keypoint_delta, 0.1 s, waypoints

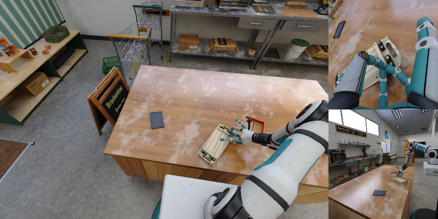R 447 862 479, -56 62 55, 44 79 -43, 4, tips 0 -9 131, 103 -33 137, 7 8 132, -7 9 132, -103 -34 136. Base. Camera 900, 0 78 62, 100 0 0

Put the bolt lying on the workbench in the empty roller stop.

R500499500501504498497497502t500498500i505498496m499501500r500500500l496499498 B500500500
